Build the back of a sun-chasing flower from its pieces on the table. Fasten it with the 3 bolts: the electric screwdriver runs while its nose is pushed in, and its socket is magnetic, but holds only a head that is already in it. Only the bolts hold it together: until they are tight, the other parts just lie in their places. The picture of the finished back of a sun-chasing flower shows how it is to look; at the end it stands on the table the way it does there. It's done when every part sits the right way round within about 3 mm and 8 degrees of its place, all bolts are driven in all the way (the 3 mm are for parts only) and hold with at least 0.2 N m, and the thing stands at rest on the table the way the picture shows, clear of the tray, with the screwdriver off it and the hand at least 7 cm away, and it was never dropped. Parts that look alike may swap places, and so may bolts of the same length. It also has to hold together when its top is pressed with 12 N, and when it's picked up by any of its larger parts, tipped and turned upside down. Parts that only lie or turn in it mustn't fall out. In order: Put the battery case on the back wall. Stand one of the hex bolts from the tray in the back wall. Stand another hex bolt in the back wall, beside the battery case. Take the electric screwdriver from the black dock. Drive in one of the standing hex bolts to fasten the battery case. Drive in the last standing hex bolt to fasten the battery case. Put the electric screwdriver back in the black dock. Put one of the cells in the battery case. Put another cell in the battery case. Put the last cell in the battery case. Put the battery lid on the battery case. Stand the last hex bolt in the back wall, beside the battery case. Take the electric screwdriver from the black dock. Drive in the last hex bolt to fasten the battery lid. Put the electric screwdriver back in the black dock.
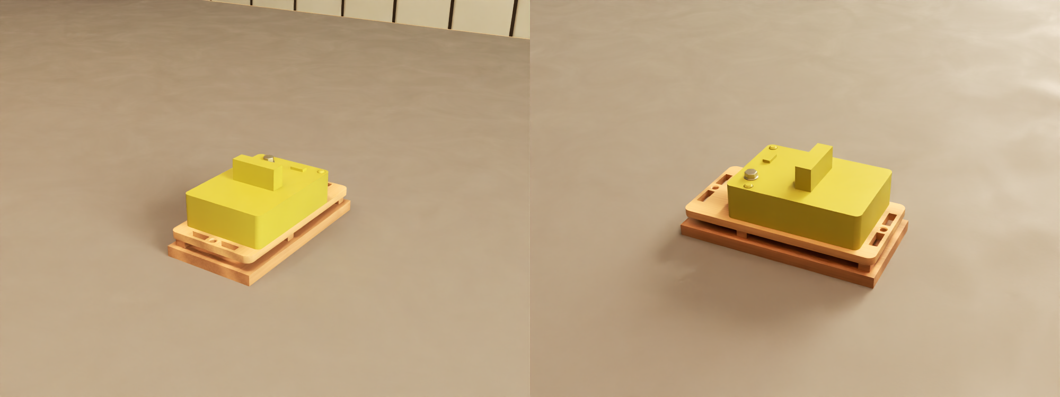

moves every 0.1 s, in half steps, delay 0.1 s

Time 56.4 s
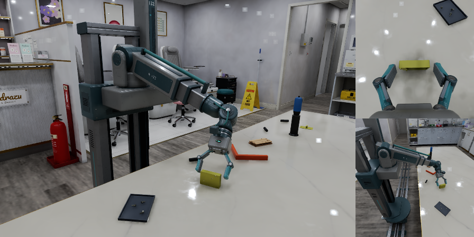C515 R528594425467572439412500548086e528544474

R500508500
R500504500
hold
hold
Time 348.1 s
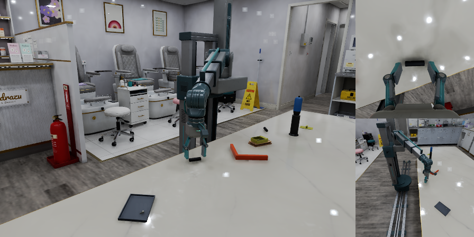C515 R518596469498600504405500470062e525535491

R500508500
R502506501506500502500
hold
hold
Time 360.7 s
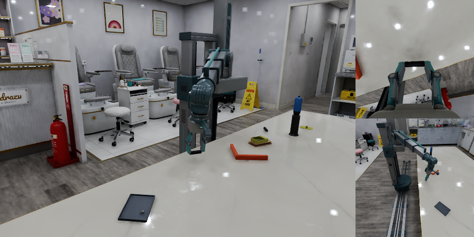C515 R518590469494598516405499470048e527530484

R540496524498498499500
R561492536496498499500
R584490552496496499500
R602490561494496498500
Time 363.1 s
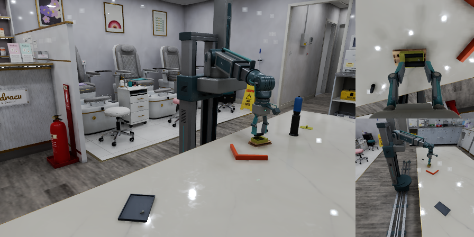C515 R598587515499600501408500460048e593525539

R500504500
hold
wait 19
R500500500500500503500
R500502503498500506500
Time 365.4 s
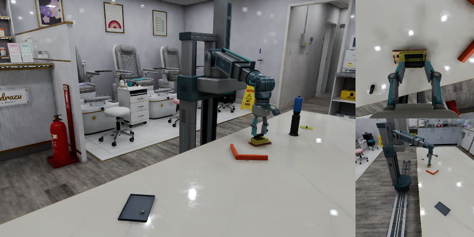C515 R598587515499600501408500460048e593526539

R502504504495500509500
R502506504494500513500
R505508504493500515500
R504508501
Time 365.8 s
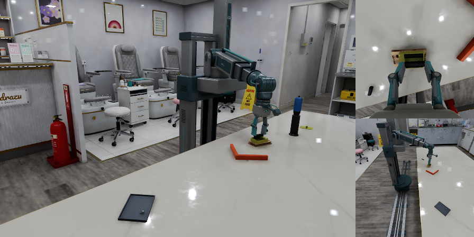C515 R598588516494600499409494460048e596527541

R502508501
R502506501
hold
R504504501
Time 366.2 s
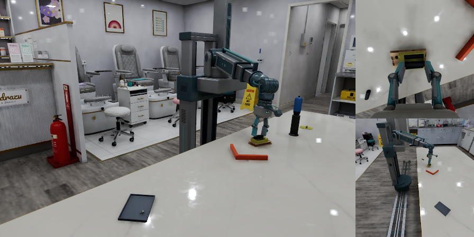C515 R598589516490599497409490460048e597528542

R503504500501500498500
R503504500502500494500
R501504498505500491500
R498502499504500488500
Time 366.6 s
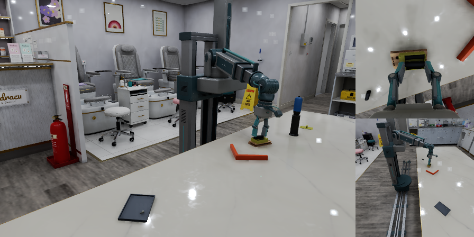C515 R599590516491600498409491460048e598528542

R498502499504500488500
R497504500505500491500
R497506500
R499508502502500497500
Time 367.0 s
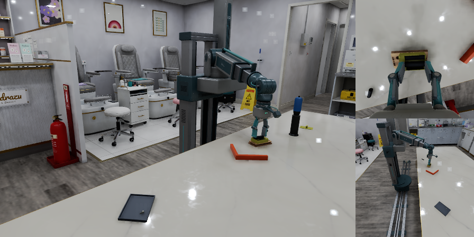C515 R598590516497600500408498460048e594528540

R500508500
R500508500
hold
R500504500
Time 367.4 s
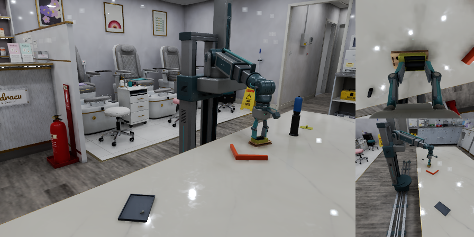C515 R598592516498600501408499460048e594529540

hold
hold
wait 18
R500500500500500500515
R500500500500500500507
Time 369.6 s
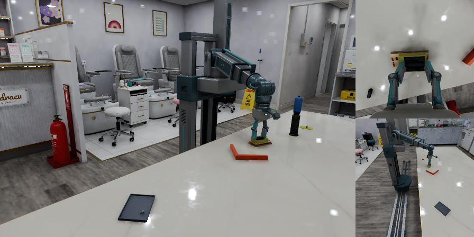C515 R598592516498600501408499460048e594530540

hold
hold
hold
hold
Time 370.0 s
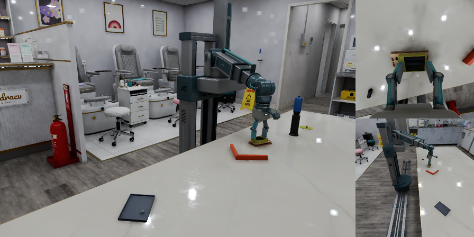C515 R598592516498600501408499460055e594530540

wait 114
R500496500
R500490500
R499478502
R498464503
R489454514
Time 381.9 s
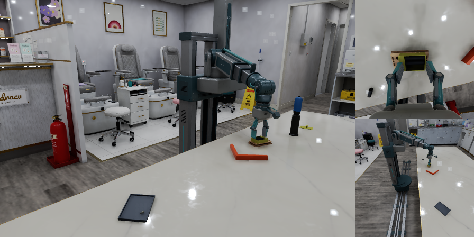C515 R598590516498600501408499460055e594527540

R476452527
R462460541
R453472549
R453482547
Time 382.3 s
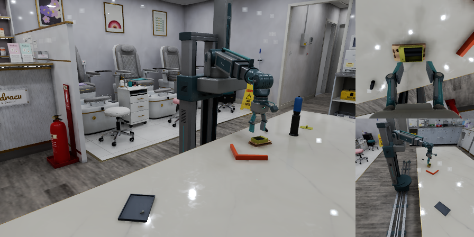C515 R594583520498600501408499460055e590522545

R460492540
R473496527
hold
hold
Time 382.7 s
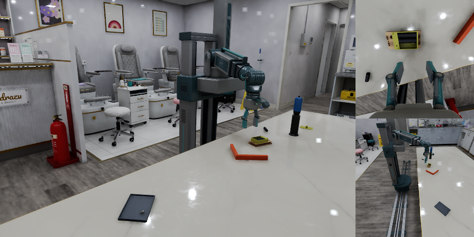C515 R589582526499600501408499460055e586521550

hold
R499500502
hold
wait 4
B500504500
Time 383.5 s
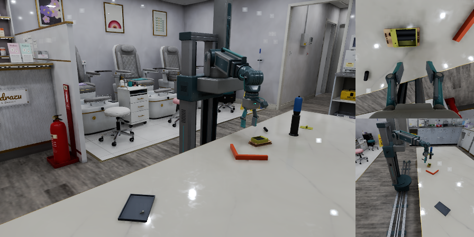C515 R588581527498600501408499460055e585521551

B500514500
B500527500
B500540499
B500550499
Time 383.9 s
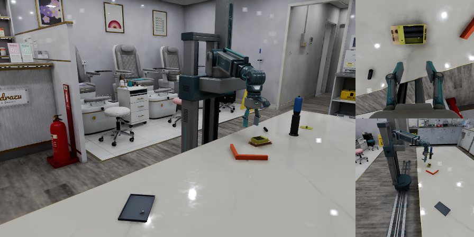C515 R593582532499600501408499460055e589521555

B499558499
B499562499
B500563499
B500561499
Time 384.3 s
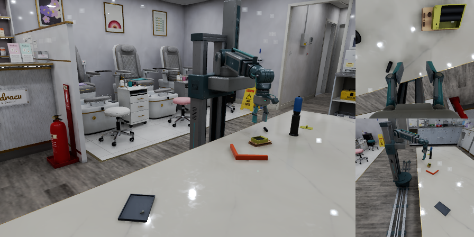C515 R611581550498600501408499460055e606521571

B500556499
B500547499
B500536500
B500523500
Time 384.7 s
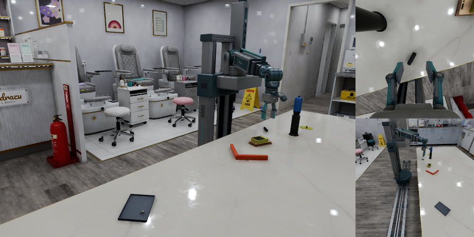C515 R628581565498600501408499460055e623521588

B499510500
hold
hold
hold
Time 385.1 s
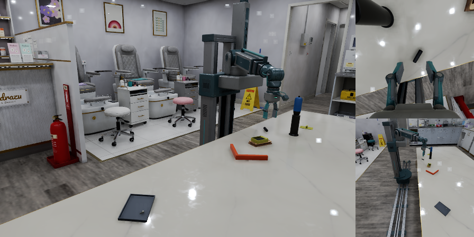C515 R630581568498600501408499460055e628521592

hold
hold
hold
hold
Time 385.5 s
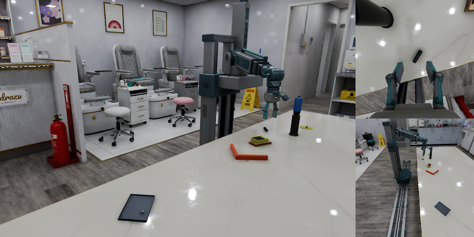C515 R630582568498600501408499460055e627521592

hold
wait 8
R500500500500500500507
R497504500
R495512503500498500500
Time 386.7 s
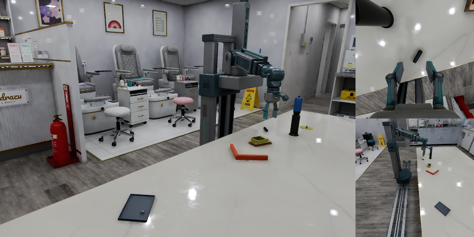C515 R630581568498600501408499460061e627521592

R488522508498494499500
R483532512497490498500
R479540514494484498500
R478542515492476497500
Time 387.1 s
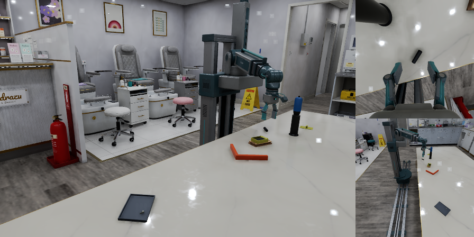C515 R628585569499600500410499457062e625524594

R478536511486456492500
R481528508481432485500
R483518502476408476500
R486512499475392470500
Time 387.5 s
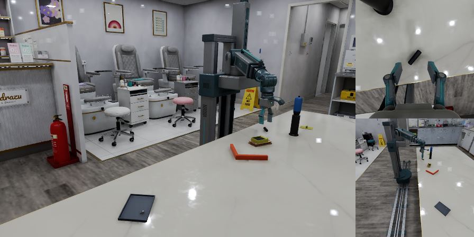C515 R625591571505600494423500436062e619528600

R488512496478398470500
R492514494484414472500
R495514493489442481500
R498514496494466488500
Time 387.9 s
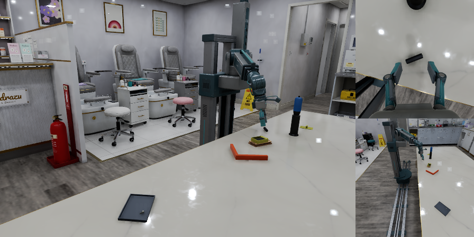C515 R624592570523597490461500408062e611530600

R498510499
hold
hold
hold
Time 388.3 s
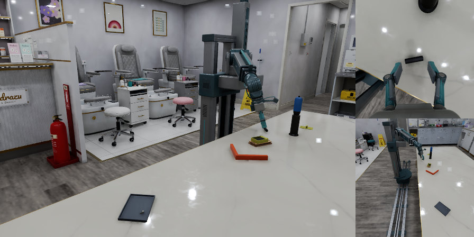C515 R624594570530595492475499403062e608533599

R500500500
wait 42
R500504500500494500500
R501506498500488503500
R503512500500480503500
R504516498502476504500
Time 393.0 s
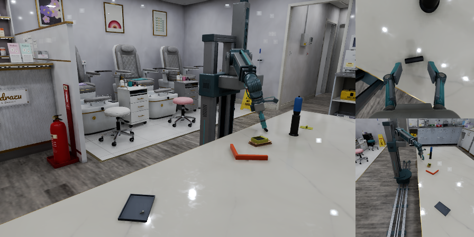C515 R624595570529595493478499402062e608533598

R503518500500480503500
R503516500
R502514501
R500510500
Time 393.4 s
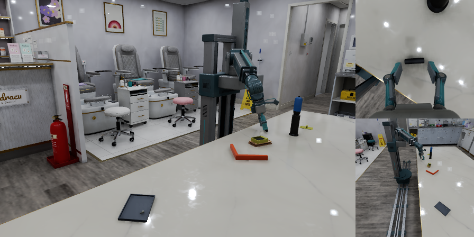C515 R624597570528596496488499401062e608535596

hold
hold
hold
hold
hold
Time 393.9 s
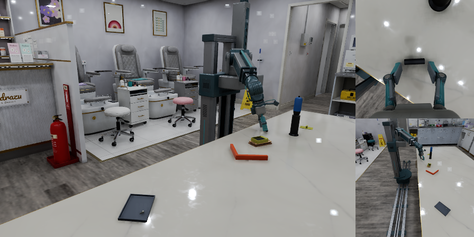C515 R624598570528596496489499401062e608536596

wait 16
R500500500500498500482
hold
hold
hold
hold
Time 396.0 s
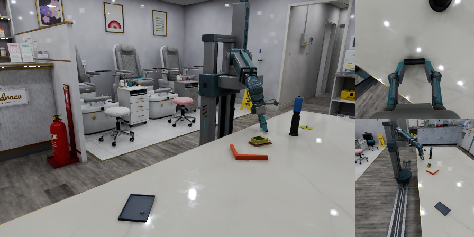C515 R624598570528596496489499401048e608536596

R500502500502500501495
hold
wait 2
R500502500500500500500
hold
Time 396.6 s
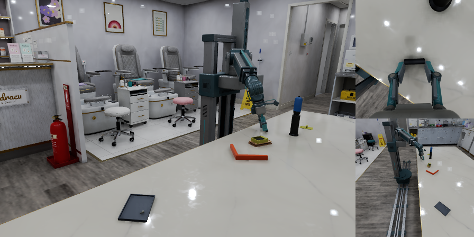C515 R624598570528596496489499401048e609536596

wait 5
R500500500
R501492498
R501482498
R500466500
R500458500
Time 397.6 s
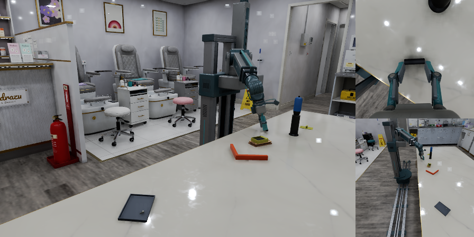C515 R624597570528596496489499401048e609535595

R500460500
R500470500
hold
R500492500
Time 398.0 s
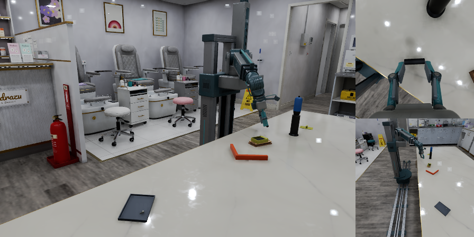C515 R624591570528596496489499401048e609530596

hold
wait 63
R500500500500504500500
R500498497500510500500
R497498495500520503500
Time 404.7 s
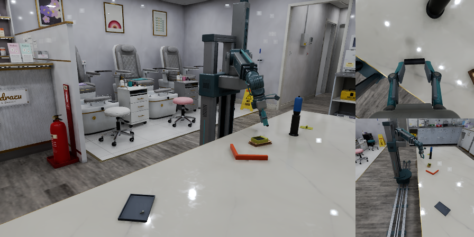C515 R624590570528596496489499401048e609530596

R492496488502536504500
R488496483501552506500
R486494479502566507500
R486494476504576508500
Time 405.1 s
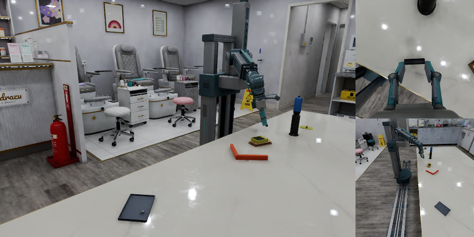C515 R623590568526596493473500404048e609529597

R486494473504584508500
R485494470504586508500
R487492469507588508500
R486492466508588506500
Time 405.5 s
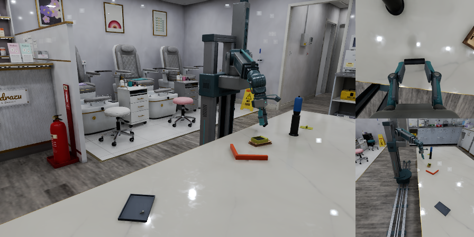C515 R620589564515598485431500427048e612527596

R486492466508588506500
R486494466509588505500
R486494466508588503500
R487494464509588502500
